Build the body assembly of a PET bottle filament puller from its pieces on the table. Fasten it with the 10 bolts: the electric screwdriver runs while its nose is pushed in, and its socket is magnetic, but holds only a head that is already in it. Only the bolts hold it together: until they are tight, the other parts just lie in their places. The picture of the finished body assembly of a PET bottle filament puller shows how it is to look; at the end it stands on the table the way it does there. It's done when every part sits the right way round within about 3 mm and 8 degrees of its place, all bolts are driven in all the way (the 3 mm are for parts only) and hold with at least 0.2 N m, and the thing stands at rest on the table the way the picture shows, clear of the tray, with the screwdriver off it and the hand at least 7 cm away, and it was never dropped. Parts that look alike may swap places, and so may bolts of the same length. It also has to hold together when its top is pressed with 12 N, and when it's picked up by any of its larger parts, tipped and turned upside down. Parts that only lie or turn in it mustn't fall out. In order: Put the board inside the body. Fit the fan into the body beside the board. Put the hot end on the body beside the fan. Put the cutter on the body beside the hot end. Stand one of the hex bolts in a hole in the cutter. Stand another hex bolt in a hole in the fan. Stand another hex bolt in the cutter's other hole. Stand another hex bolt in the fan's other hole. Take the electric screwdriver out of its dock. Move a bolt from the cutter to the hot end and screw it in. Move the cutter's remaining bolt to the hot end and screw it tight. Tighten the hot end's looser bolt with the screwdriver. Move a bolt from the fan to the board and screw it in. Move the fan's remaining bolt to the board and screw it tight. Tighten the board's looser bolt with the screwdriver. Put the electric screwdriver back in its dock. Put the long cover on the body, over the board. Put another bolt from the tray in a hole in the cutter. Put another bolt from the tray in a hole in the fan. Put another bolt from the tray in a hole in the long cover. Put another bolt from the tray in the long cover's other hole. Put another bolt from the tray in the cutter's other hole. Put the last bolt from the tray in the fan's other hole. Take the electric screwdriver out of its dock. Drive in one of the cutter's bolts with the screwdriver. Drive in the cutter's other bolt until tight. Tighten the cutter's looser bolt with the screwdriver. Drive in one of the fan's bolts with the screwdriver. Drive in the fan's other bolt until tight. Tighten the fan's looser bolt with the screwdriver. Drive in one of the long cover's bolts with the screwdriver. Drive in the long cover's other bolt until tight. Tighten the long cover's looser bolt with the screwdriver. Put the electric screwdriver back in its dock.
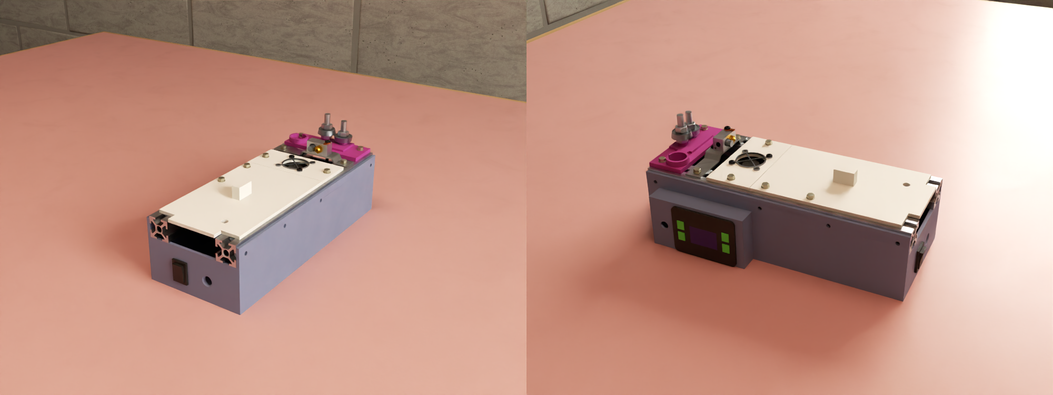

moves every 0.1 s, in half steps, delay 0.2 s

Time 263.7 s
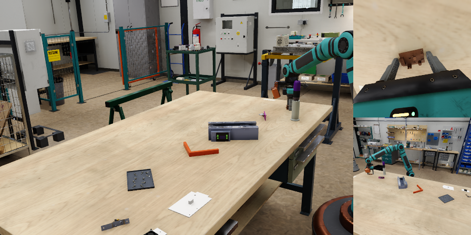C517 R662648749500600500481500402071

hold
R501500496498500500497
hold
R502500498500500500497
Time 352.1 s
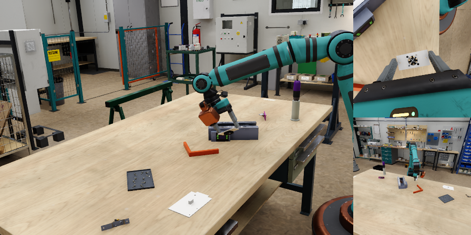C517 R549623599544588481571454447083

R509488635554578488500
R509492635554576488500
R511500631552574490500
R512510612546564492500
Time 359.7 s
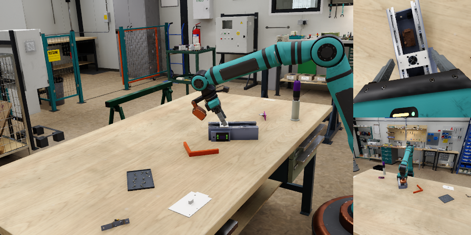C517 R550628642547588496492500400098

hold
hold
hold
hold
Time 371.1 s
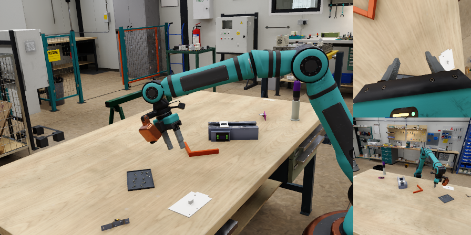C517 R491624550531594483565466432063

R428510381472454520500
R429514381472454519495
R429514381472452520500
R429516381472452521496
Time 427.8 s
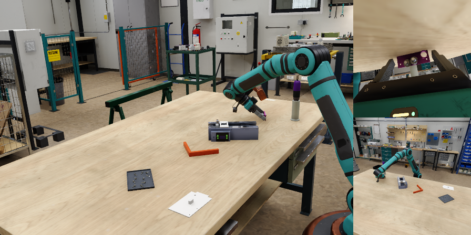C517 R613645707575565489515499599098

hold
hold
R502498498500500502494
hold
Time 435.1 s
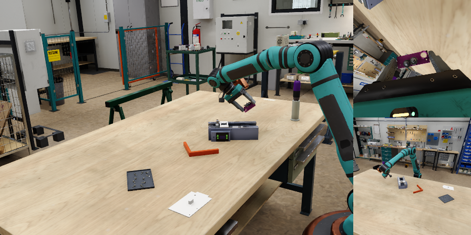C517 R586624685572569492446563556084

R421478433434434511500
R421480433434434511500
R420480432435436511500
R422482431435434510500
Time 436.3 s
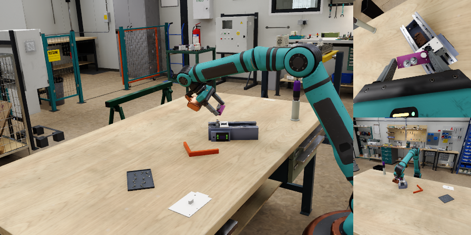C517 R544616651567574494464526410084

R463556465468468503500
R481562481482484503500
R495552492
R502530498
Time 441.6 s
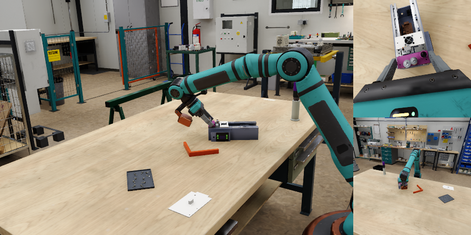C517 R535630643566575494492499400084

hold
hold
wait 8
R502502500500502502515
hold
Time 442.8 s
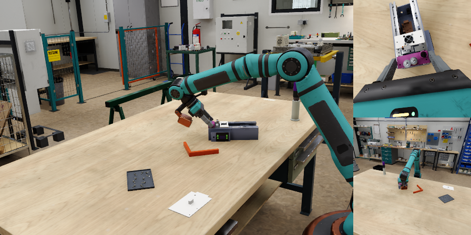C517 R534631643566575494492500400084

hold
hold
R502488498
R502474498
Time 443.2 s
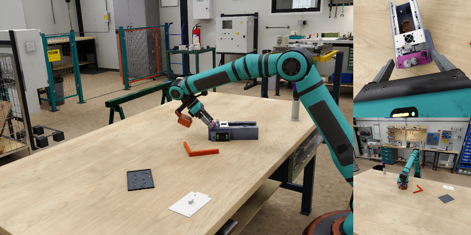C517 R534631643565575493491499400099

R502462498
R502458500
R500466500
hold
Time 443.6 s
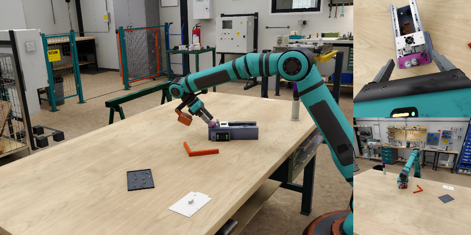C517 R535628643565576494491500400099

hold
hold
hold
hold
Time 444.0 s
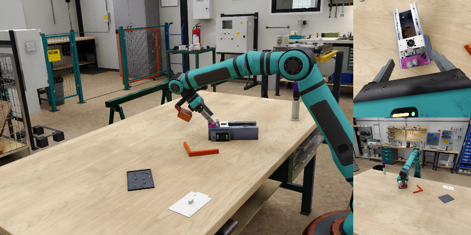C517 R534624643565576494491500400099

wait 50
R497490492502498500497
R490476479502498504500
R476468456503496508494
R462468429505494516500
R450480408506492520494
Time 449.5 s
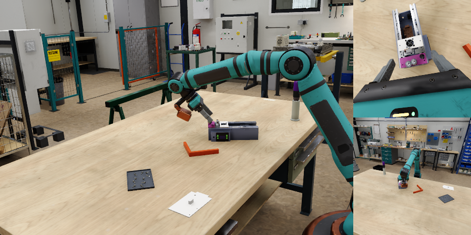C517 R533622642565576495492500400090

R444490392508490522500
R441498387505492522494
R439502383505492522500
R438502382503492524494
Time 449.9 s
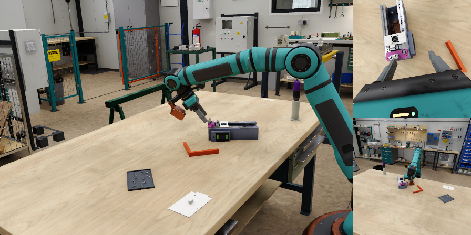C517 R525619626556583501496503400078

R435500382503492524500
R435500383502494524494
R432500382500496524500
R433504384500496526494
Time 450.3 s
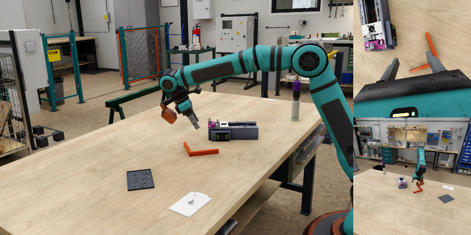C517 R513620606544589505501506400066

R435502383498496526500
R436502383498494524494
R434502385496496524500
R431502384495496524494
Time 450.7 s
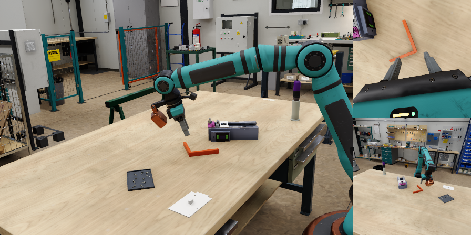C517 R502620585531595507502506400054

R434500384495496524500
R434498382493496524494
R435500381493498524500
R435504383491498524494
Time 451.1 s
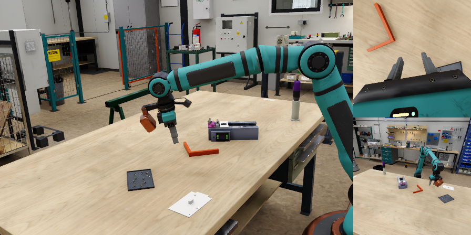C517 R490621565518598506505505400042

R437512387491498522500
R448520406491498518494
R463530432493500514500
R480528461496500508494
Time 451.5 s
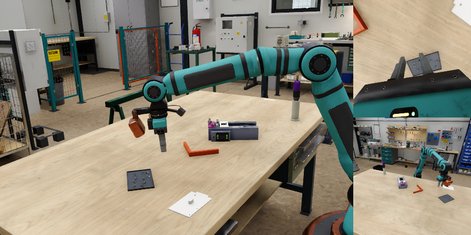C517 R479622545505600501505501400030

R491518482
R498504494500500502494
hold
R502496502500500502494
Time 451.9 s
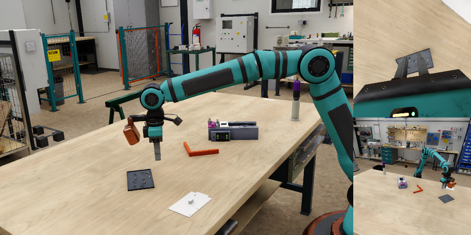C517 R475627537501600499505499400018

hold
hold
hold
hold
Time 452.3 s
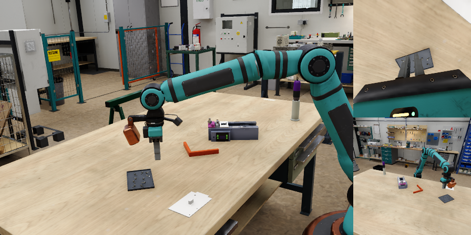C517 R475627538501600499505499400012

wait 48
R504482500498500500500
R502464498496498500500
R498462492490488503500
R493476486480476507500
R484498477469462514500
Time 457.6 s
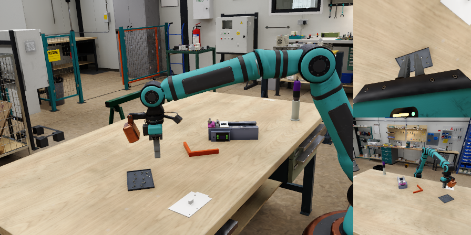C517 R475623537501600498506498400012

R473512471460454520500
R465516467456448529500
R460518469456448536500
R456516469459452545500
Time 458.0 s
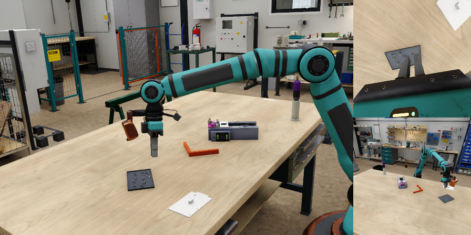C517 R471623533494598480529482406012

R454516467461456550500
R453524465466462557500
R451530465470468562500
R450544473477476567500
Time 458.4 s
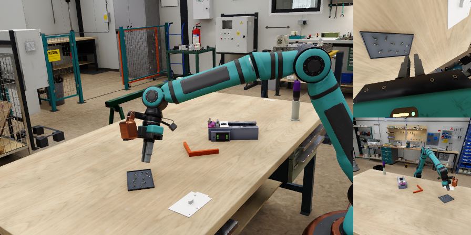C517 R463626528479586454560474424012

R450552485485482567500
R465560497492492551500
R481560503498498531500
R494542502
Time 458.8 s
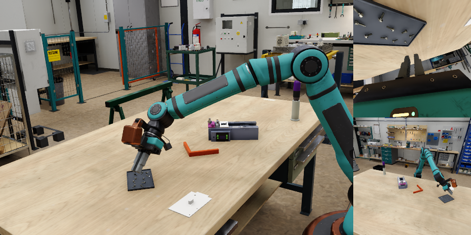C517 R454634524457568440577492436012

R500520503
hold
R503498500
hold
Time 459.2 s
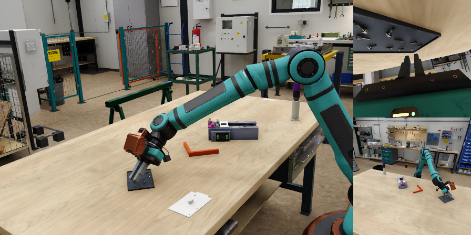C517 R452641525451563440577499436012

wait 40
R503504497498494501500
R502516493498484501500
R502526493498482501500
R502526496
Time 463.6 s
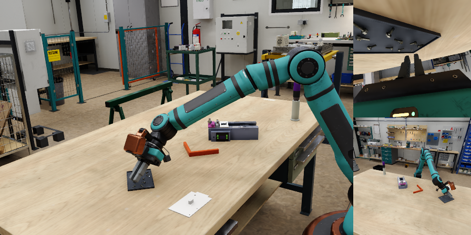C517 R453641524452563440577499437012

R503516498
R504504499500498500488
hold
hold
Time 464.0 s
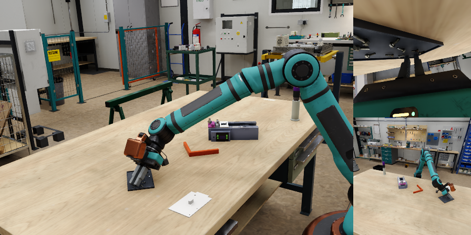C517 R453645524456563436582499443012

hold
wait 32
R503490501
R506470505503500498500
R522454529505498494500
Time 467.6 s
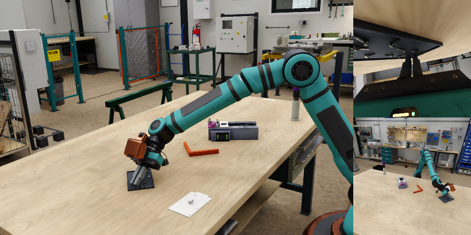C517 R453645523456562435583499444006

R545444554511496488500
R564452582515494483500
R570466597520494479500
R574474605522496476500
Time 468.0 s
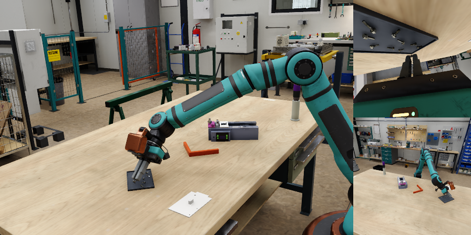C517 R456640527459566437583498444006

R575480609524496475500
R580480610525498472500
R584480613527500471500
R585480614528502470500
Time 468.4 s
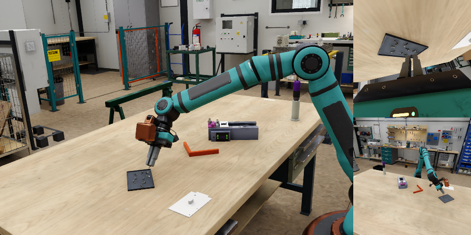C517 R468635544470577444584494447007

R582480616529502472500
R578478616531504470500
R577478615530506470500
R577478612533508470500
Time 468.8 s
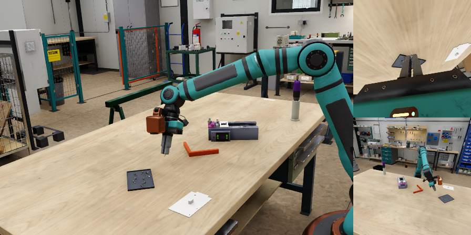C517 R482632563484589457583488445006

R580478615532510470500
R583478615535512469500
R585476619535514470500
R584476617535514471500
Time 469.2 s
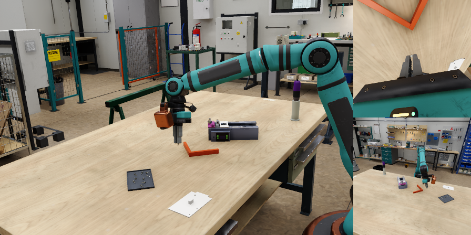C517 R495629582499597474578485440006

R582474617539516471500
R581476616539518471500
R581476614540518472500
R580478614539520473500
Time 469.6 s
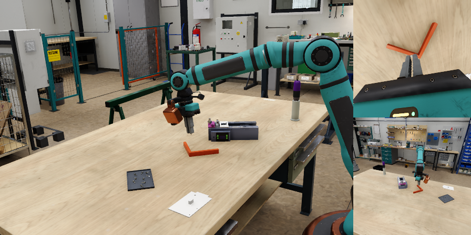C517 R509625603514599493570485430006

R577482613541520474500
R571492600537518476500
R561506582531516481500
R543522551522510486500
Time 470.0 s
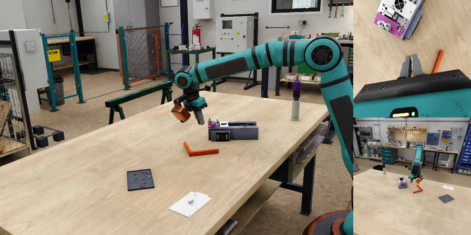C517 R522622622530595512559491420006

R523534527
R509530508
R502516501
hold
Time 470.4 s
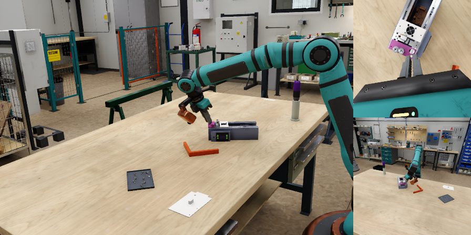C517 R531625633540589523553498415006

hold
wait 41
R502500501
R501506503
R499508502
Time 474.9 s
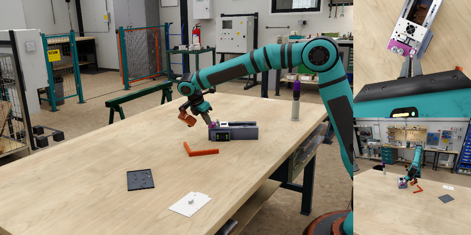C517 R531628634540588523553498415006

R499508502
R500504500
R501504498
R501506498
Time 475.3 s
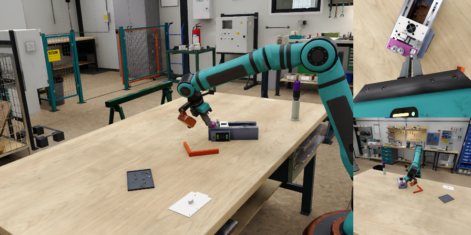C517 R530629634541588523553498415006

R501508498
hold
hold
hold
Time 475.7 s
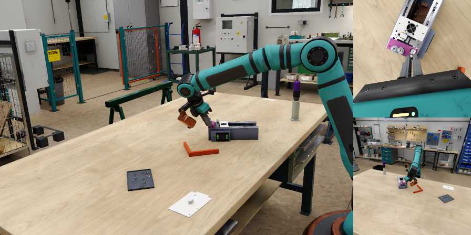C517 R530629634541588524553499415006

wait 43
R503502499
R504498498
hold
R502500497
R502502497
R501504498
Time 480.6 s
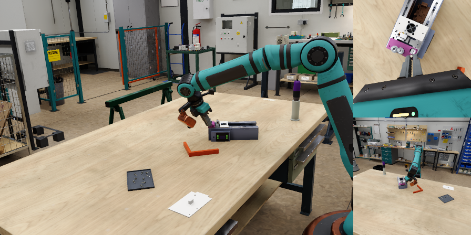C517 R530629634541588524553498415006

R501506498
hold
R501508498
hold
hold
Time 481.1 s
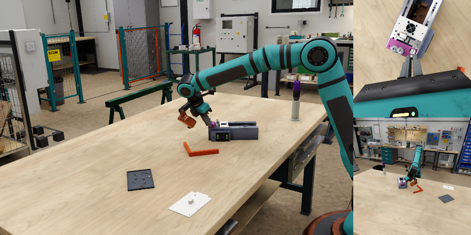C517 R530629634541588524553499415006

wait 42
R503504499
R503498499
hold
hold
R503500499
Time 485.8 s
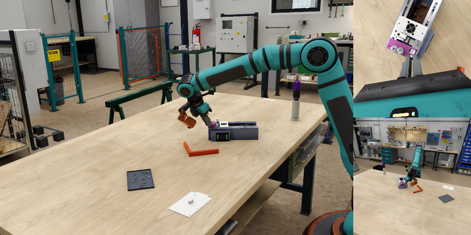C517 R530629634541588524553498415006

R503500499
R503502499
R503502499
hold
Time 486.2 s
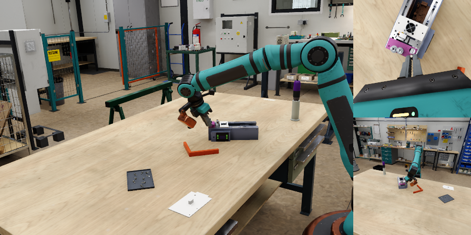C517 R530630634540588523553498415006

R501500498
hold
hold
hold
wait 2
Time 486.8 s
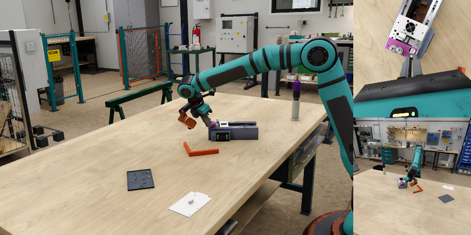C517 R530631634540588523553498415006

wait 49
R502498501502500501514
R502498501502500501504
hold
hold
R499488497500502500500
R499468494
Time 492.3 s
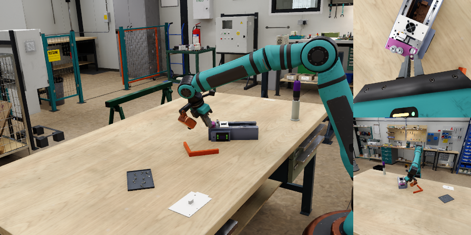C517 R531631634540588524553499415010

R489454484506508501500
R474456461517520506500
R455470434530532513500
R442486411540544518500
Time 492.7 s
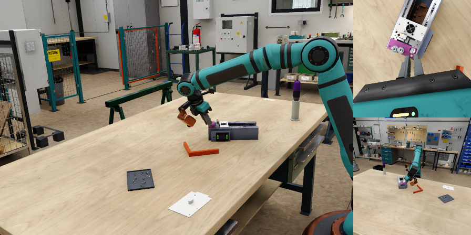C517 R530627633540588524551500414010

R434498397546550524500
R429510392549552528500
R427514392549550532504
R425514392548550535500
